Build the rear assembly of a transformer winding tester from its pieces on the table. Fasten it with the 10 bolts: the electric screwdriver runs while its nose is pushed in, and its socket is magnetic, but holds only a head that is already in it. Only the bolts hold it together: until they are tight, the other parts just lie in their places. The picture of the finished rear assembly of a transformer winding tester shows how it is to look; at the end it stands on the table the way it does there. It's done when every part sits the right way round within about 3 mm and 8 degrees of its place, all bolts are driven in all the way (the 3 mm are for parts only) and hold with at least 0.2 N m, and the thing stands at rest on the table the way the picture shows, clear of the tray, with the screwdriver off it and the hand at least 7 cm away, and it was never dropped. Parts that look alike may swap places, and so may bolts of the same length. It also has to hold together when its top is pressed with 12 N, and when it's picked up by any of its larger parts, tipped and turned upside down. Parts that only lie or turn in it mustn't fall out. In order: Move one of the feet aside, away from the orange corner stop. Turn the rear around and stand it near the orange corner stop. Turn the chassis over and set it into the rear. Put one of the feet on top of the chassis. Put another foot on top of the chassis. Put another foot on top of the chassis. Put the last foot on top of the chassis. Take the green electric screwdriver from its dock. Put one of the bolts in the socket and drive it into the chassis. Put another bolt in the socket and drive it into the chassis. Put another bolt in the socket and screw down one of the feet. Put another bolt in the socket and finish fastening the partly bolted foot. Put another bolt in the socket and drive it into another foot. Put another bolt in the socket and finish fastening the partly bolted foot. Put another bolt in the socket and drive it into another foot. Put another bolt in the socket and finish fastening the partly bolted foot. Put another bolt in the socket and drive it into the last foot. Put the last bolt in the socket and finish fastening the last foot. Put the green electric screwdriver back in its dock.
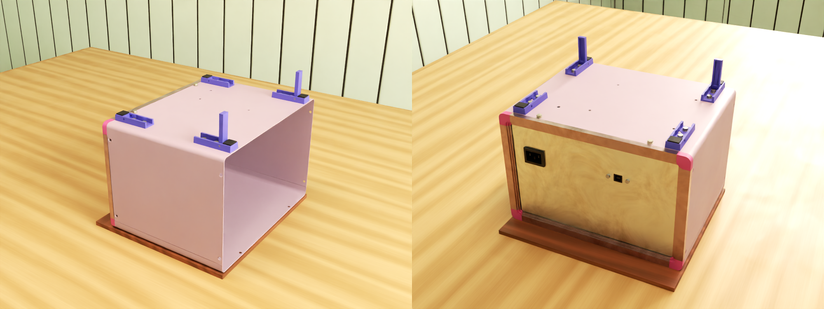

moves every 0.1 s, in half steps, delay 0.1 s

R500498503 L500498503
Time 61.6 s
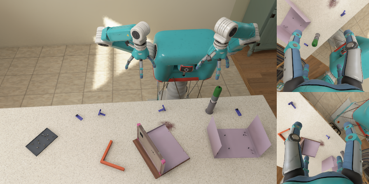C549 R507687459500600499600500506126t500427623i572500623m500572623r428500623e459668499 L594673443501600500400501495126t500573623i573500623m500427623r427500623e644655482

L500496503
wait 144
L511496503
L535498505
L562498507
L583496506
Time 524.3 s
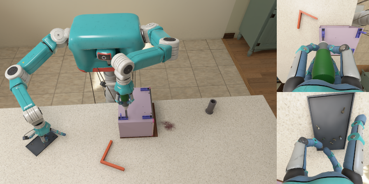C549 R378761397501600499492501600008t500489611i592500612m500511611r407500612e340701459 L490688405499600499427500568029t500523622i521500623m500481622r479500622e540653453

L507480504500500503500i461494471m498537471r539494471
L517478509500500511500i461494471m498538470r539494470
L529484516500500520500i461494471m498538470r539494470
L538494519498500524500i461494471m498537470r539494470
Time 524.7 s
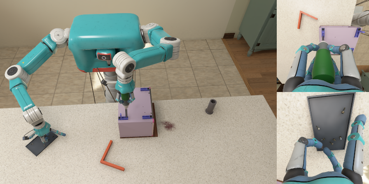C549 R378761397501600500492501600008t500489611i592500612m500511611r407500612e340701459 L491685405496600499427497568029t500523622i521500623m500481622r479500622e543653453

L539498518500500525500i461494471m498537471r539494471
L535502516500500525500i461494471m498537471r539494471
L531502515500500523500i461494471m498537470r539494470
L528500512498500518500i461494471m498538470r539494470
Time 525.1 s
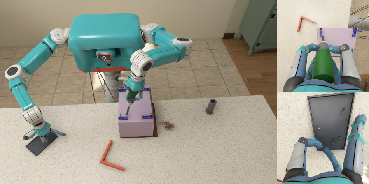C549 R378761397501600500492501600008t500489611i592500612m500511611r407500612e340701459 L498686408478597499428485568029t500523622i521500623m500481622r479500622e558657457

L524498510500500514500i461494471m498537471r539494471
L518498507500500511500i461494471m498537471r539494471
L511496506500500508500i461494471m498537471r539494471
L507496504i461494471m498537471r539494471
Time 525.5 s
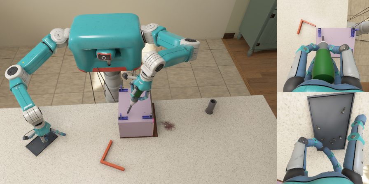C549 R378761397501600500492501600008t500489611i592500612m500511611r407500612e340701459 L503687410467594498431477568029t500523622i521500623m500481622r479500622e567661461

Li461494471m498537471r539494471
Li461494471m498537471r539494471
Li461494471m498537471r539494471
Li461494471m498537471r539494471
Li461494471m498537471r539494471
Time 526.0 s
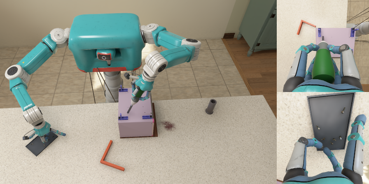C549 R378761397501600500492501600008t500489611i592500612m500511611r407500612e340701459 L504687410465594498431476568029t500523622i521500623m500481622r479500622e568661462

Li461494471m498537471r539494471
Li461494471m498537471r539494471
Li461494471m498537471r539494471
Li461494471m498537471r539494471
Li461494471m498537471r539494471
Li461494471m498537471r539494471
Li461494471m498537471r539494471
Li461494471m498537471r539494471
Li461494471m498537471r539494471
Li461494471m498537471r539494471
Li461494471m498537471r539494471
Li461494471m498537471r539494471
Li461494471m498537471r539494471
Li461494471m498537471r539494471
L499494499i461494471m498537471r539494471
L499494493i461494471m498537471r539494471
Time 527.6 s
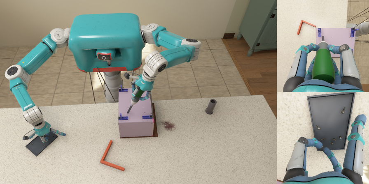C549 R378761397501600500492501600008t500489611i592500612m500511611r407500612e340701459 L504687410465594498431476568029t500523622i521500623m500481622r479500622e568661462

L500492492i461494471m498537471r539494471
L499492493i461494471m498537471r539494471
L499492493i461494471m498537471r539494471
L499494490i461494471m498537471r539494471
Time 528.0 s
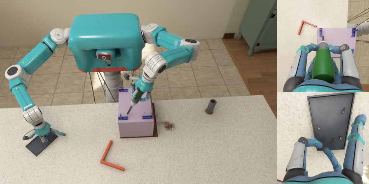C549 R378761397501600500492501600008t500489611i592500612m500511611r407500612e340701459 L504687408465594498431476568029t500523622i521500623m500481622r479500622e566661461

L497498491i461494471m498537471r539494471
L497500494i461494471m498537471r539494471
L497502494t500476486i461494471m498537471r539494471
L497502497i461494471m498537471r539494471
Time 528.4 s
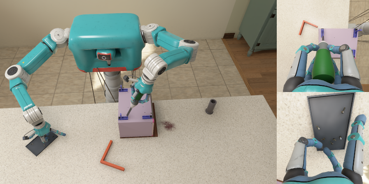C549 R378761397501600500492501600008t500489611i592500612m500511611r407500612e340701459 L503687406465594498431476568029t500523622i521500623m500481622r479500622e564661459

L496504499i461494471m498537471r539494471
L497502500i461494471m498537471r539494471
L499500501i461494471m498537471r539494470
L500498503i461494471m498537471r539494471
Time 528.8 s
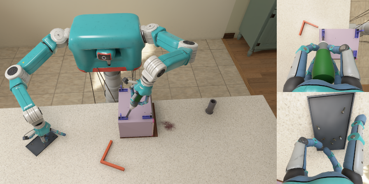C549 R378761397501600500492501600008t500489611i592500612m500511611r407500612e340701459 L503689405465594498431476568029t500523622i521500623m500481622r479500622e564662459

L500498503i461494471m498537471r539494471
L500498503i461494471m498537471r539494471
L501498504i461494471m498537471r539494471
L501498504i461494471m498537471r539494471
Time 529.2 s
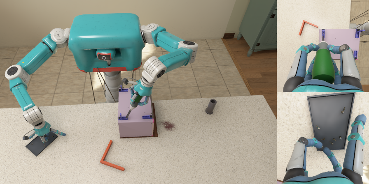C549 R378761397501600500492501600008t500489611i592500612m500511611r407500612e340701459 L502690405465594498431476568029t500523622i521500623m500481622r479500622e564663459

L500498503i461494471m498537471r539494470
L500494503i461494471m498537472r539494471
Li461494471m498537472r539494471
Li461494471m498537471r539494471
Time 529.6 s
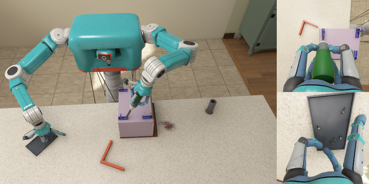C549 R378761397501600499492501600008t500489611i592500612m500511611r407500612e340701459 L503690405465594498431476568029t500523622i521500623m500481622r479500622e564663459

Li461494471m498537471r539494471
Li461494471m498537471r539494471
Li461494471m498537472r539494471
Li461494471m498537472r539494471
Li461494471m498537471r539494471
Li461494471m498537471r539494471
L503496503i461494471m498537471r539494471
L506496503i461494471m498537472r539494471
L506496503i461494471m498537472r539494471
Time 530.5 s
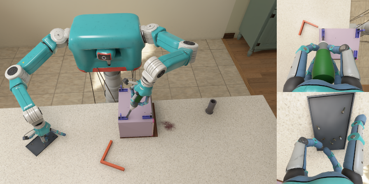C549 R378761397501600500492501600008t500489611i592500612m500511611r407500612e340701459 L503690405465594498431476568029t500523622i521500623m500481622r479500622e564663459

L504496504i461494471m498537471r539494470
L503496503i461494471m498538471r539494471
L504496501i461494471m498538471r539494471
Li461494471m498537471r539494470
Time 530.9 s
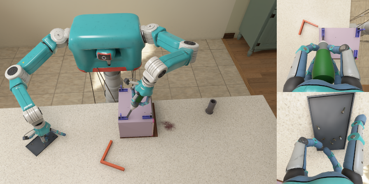C549 R378761397501600500492501600008t500489611i592500612m500511611r407500612e340701459 L504690405465594498431476568029t500523622i521500623m500481622r479500622e565663459

L491494503500502494500i461494471m498538470r540494470
L470490504502502482500i461494471m498538470r540494470
L453486503501500469500i461494471m498538470r539494471
L446488499501500466500i461494471m498538471r539494471
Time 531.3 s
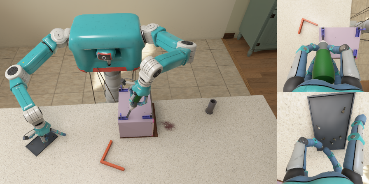C549 R379761397501600499492501600008t500489611i592500612m500511611r407500612e340701459 L500690405473596499430481568029t500523622i521500623m500481622r479500622e561661458

L449492499502500468500i461494471m498538471r539494471
L456490501502500470500i461494471m498537471r539494471
L466492502500500477500i461494471m498538471r539494471
L482494504i461494471m498538470r540494470
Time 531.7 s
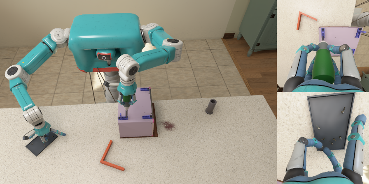C549 R378761397501600499492501600008t500489611i592500612m500511611r407500612e340701459 L491689405496600500427497568029t500523622i521500623m500481622r479500622e544655453

Li461494471m498538470r540494470
L501496501i461494471m498538471r539494471
Li461494471m498537471r539494471
Li461494471m498538471r539494471
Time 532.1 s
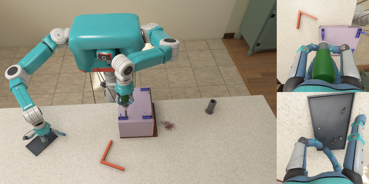C549 R378761397501600500492501600008t500489611i592500612m500511611r407500612e340701459 L490689405499600500427499568029t500523622i521500623m500481622r479500622e540654452

Li461494471m498538471r539494471
Li461494471m498538471r539494471
L500496503i461494471m498538471r539494471
L500502503i461494471m498538471r539494471
L500508503i461494471m498537471r539494471
L500512503i461494471m498537471r539494471
L500510503i461494471m498537471r539494471
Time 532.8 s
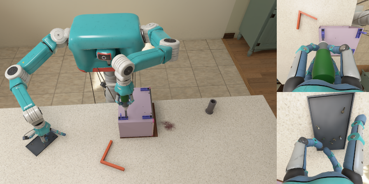C549 R378761397501600499492501600008t500489611i592500612m500511611r407500612e340701459 L490689405498600500427499568029t500523622i521500623m500481622r479500622e541655452

Li461494471m498536473r539494472
Li461494471m498536473r539494472
L500508500i461494471m498536473r539494472
Li461494471m498537472r539494471
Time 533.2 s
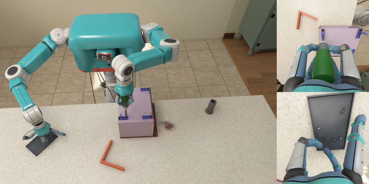C549 R378761397501600499492501600008t500489611i592500612m500511611r407500612e340701459 L489690405498600500427499568029t500523622i521500623m500481622r479500622e541655452

Li461494471m498537472r539494471
Li461494471m498536473r539494472
Li461494471m498536473r539494472
Li461494471m498536473r539494472
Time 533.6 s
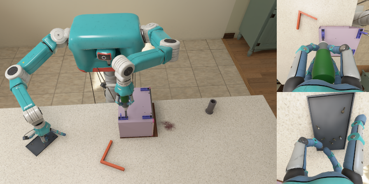C549 R378761397501600499492501600008t500489611i592500612m500511611r407500612e340702459 L490690405498600500427499568029t500523622i521500623m500481622r479500622e541655452

Li461494471m498537472r539494472
Li461494471m498537472r539494472
L500508503i461494471m498537473r539494472
Li461494471m498536473r539494472
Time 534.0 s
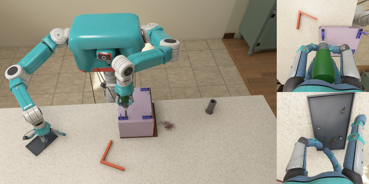C549 R378761397501600499492501600008t500489611i592500612m500511611r407500612e340702459 L490690405498600500427499568029t500523622i521500623m500481622r479500622e541655452

L501506501i461494471m498536473r539494472
Li461494471m498536473r539494472
Li461494471m498537473r539494472
Li461494471m498537473r539494472
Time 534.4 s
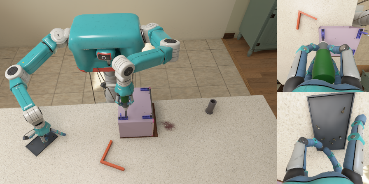C549 R378761397501600499492501600008t500489611i592500612m500511611r407500612e340702459 L490690405498600499427499568029t500523622i521500623m500481622r479500622e541655452

Li461494471m498537473r539494472
L500508500i461494471m498536473r539494472
Li461494471m498536473r539494472
L500506503i461494471m498537473r539494472
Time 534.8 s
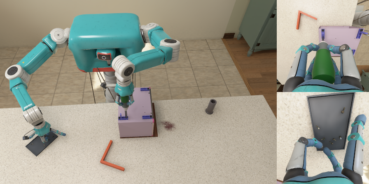C549 R378761397501600499492501600008t500489611i592500612m500511611r407500612e340702459 L490690405498600499427499568029t500523622i521500623m500481622r479500622e541655452

L500506503i461494471m498537472r539494472
Li461494471m498537473r539494472
Li461494471m498536473r539494472
Li461494471m498536473r539494472
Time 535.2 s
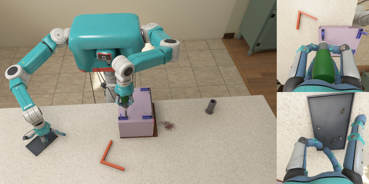C549 R378761397501600499492501600008t500489611i592500612m500511611r407500612e340702459 L490691405498600499427499568029t500523622i521500623m500481622r479500622e541655452

Li461494471m498537473r539494472
Li461494471m498537473r539494472
Li461494471m498536474r538493473
Li461494471m498536474r538493473
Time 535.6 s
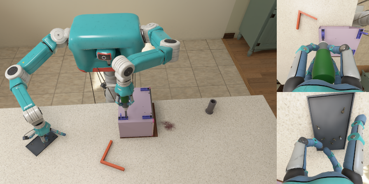C549 R378761397501600499492501600008t500489611i592500612m500511611r407500612e340702459 L490691405498600500427499568029t500523622i521500623m500481622r479500622e541655452

Li461494471m498536473r539494472e500526492
Li461494471m498537472r539494471
L501504501i461494471m498536473r539494472
L500498500i461494471m498536473r539494472e499492501
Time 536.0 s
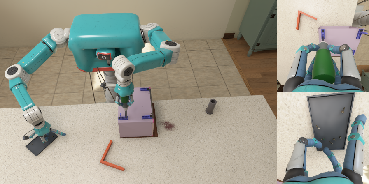C549 R378761397501600499492501600008t500489611i592500612m500511611r407500612e340701459 L490691405498600500427499568029t500523622i521500623m500481622r479500622e541658451

L500490500i461494471m498536473r539494472
L500486500i461494471m498537473r539494472e494484506
L501476501i461494471m498537472r539494471e491476508
L501456504i461494471m498537471r539494471e490462513
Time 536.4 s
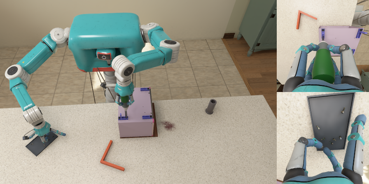C549 R379761397501600500492501600008t500489611i592500612m500511611r407500612e340701459 L490690404499600500427499568029t500523622i521500623m500481622r479500622e540656452

L503448506i461494471m498538470r539494471
L506458506i461494471m498538470r539494471
L506474503t500477487i461494471m498538471r539494471
Li461494471m498538471r539494471
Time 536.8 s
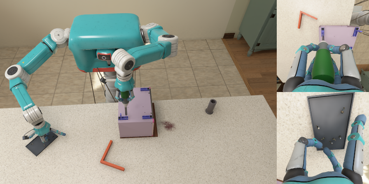C549 R378760397501600499492501600008t500489611i592500612m500511611r407500612e340702459 L490682405498600500427499568029t500523622i521500623m500481622r479500622e539650454

Li461494471m498538471r539494471
Li461494471m498538470r539494470
Li461494471m498538470r539494470
Li461494471m498538471r539494471
Li461494471m498538471r539494471
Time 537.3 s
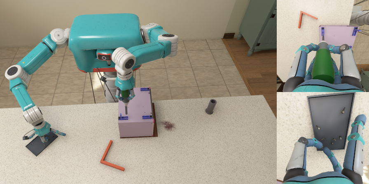C549 R378761397501600500492501600008t500489611i592500612m500511611r407500612e340702459 L491681405498600500427499568029t500523622i521500623m500481622r479500622e539649454

Li461494471m498538471r539494471
Li461494470m498538470r539494470
Li461494470m498538470r539494470
Li461494471m498538471r539494471
Li461494471m498538471r539494471
Li461494471m498538471r539494471
Li461494470m498538470r539494470
Li461494470m498538470r539494470
Li461494470m498538470r539494470
Li461494471m498538471r539494471
Li461494471m498538471r539494471
Li461494470m498538470r539494470
Li461494470m498538470r539494470
Li461494470m498538470r539494470
Li461494471m498538471r539494471
Li461494471m498538471r539494471
Li461494470m498538470r539494470
Li461494470m498538470r539494470
Li461494470m498538470r539494470
Li461494471m498538471r539494471
Li461494471m498538471r539494471
Li461494470m498538470r539494470
Li461494470m498538470r539494470
Li461494470m498538470r539494470
Li461494470m498538470r539494470
Li461494470m498538470r539494470
Li461494470m498538470r539494470
Li461494470m498538470r539494470
Li461494470m498538470r539494470
Li461494470m498538470r539494470
Li461494470m498538470r539494470
Li461494470m498538470r539494470
Li461494470m498538470r539494470
Li461494470m498538470r539494470
Li461494470m498538470r539494470
Li461494470m498538470r539494470
Li461494470m498538470r539494470
Li461494470m498538470r539494470
Li461494470m498538470r539494470
Li461494470m498538470r539494470
Li461494470m498538470r539494470
Li461494470m498538470r539494470
Li461494470m498538470r539494470
Li461494470m498538470r539494470
Li461494470m498538470r539494470
Li461494470m498538470r539494470
Li461494470m498538470r539494470
Li461494470m498538470r539494470
Li461494470m498538470r539494470
Li461494470m498538470r539494470
Li461494470m498538470r539494470
Li461494470m498538470r539494470
Li461494470m498538470r539494470
Li461494470m498538470r539494470
Li461494470m498538470r539494470
Li461494470m498538470r539494470
Li461494470m498538470r539494470
Li461494470m498538470r539494470
Li461494470m498538470r539494470
Li461494470m498538470r539494470
Li461494470m498538470r539494470
Li461494470m498538470r539494470
R499498501500504500500 Li461494470m498538470r539494470
R500504500500516500500 Li461494470m498538470r539494470
R500510497500526500500 Li461494470m498538470r539494470
R499514499500534500500 Li461494470m498538470r539494471
